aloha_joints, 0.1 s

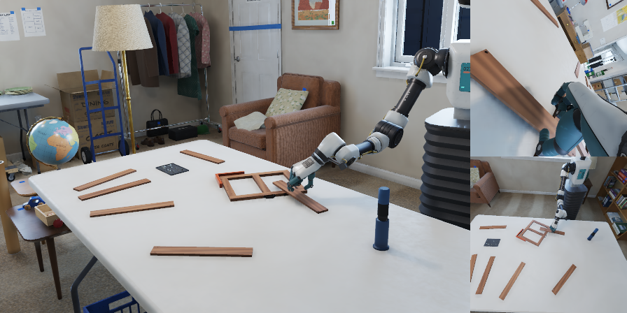R joints 26 16 67 -18 -57 19, 564 -465 32, -6 -36 -93, 92 -38 8, 31, tips 16 15 107, 16 78 108, 6 43 74, -10 40 66, -21 39 59. Torso joints 345. Base. Camera 2000 432 692, -73 -62 -29, -63 77 -4
[0.462, 0.282, 1.165, -0.312, -1.004, 0.334, 0.32, 0.016, 0.015, 0.107, 0.016, 0.078, 0.108, 0.006, 0.043, 0.074, -0.010, 0.040, 0.066, -0.021, 0.039, 0.059, 0.345, 0.000, 0.000, 0.000]

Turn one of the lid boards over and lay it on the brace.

[0.466, 0.285, 1.184, -0.303, -1.025, 0.324, 0.32, 0.015, 0.016, 0.107, 0.015, 0.078, 0.108, 0.006, 0.044, 0.074, -0.010, 0.040, 0.065, -0.021, 0.039, 0.059, 0.345, 0.000, 0.000, 0.000]
